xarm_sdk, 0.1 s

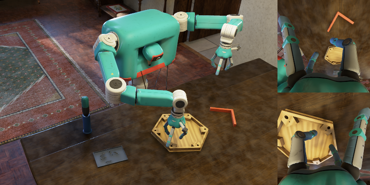R 533 -201 82, 1 -1 -100, -90 -43 -1, 49, tips 0 -31 123, 93 0 111, 0 31 123, -95 0 110. L 432 220 271, -1 0 -100, 90 45 0, 48, tips 0 31 123, 92 0 112, 0 -30 123, -93 0 111. Base. Camera 1243 -1044 1104, -62 53 -58, 62 78 4
right.set_servo_cartesian([533.3, -201.4, 82.4, -179.5, -0.6, -64.8])
right.set_gripper_position(327)
right.move_thumb(0.0, -31.1, 123.5)
right.move_index(93.2, 0.0, 111.2)
right.move_middle(0.0, 30.9, 123.5)
right.move_ring(-94.9, 0.0, 109.7)
left.set_servo_cartesian([432.0, 219.8, 270.9, -179.7, -0.3, 116.5])
left.set_gripper_position(320)
left.move_thumb(0.0, 30.7, 122.9)
left.move_index(91.9, 0.0, 112.3)
left.move_middle(0.0, -30.2, 122.9)
left.move_ring(-92.9, 0.0, 111.5)
base.move(0.0, 0.0, 0.0)

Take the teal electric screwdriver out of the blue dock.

right.set_servo_cartesian([533.3, -201.5, 82.4, -179.5, -0.6, -64.8])
right.set_gripper_position(326)
right.move_index(95.6, 0.0, 108.9)
right.move_middle(0.0, 30.8, 123.5)
right.move_ring(-96.6, 0.0, 108.0)
left.set_gripper_position(321)
left.move_thumb(0.0, 30.5, 122.9)
left.move_index(96.0, 0.0, 108.5)
left.move_middle(0.0, -30.3, 122.8)
left.move_ring(-95.4, 0.0, 109.1)
base.move(0.1, 0.0, 0.0)
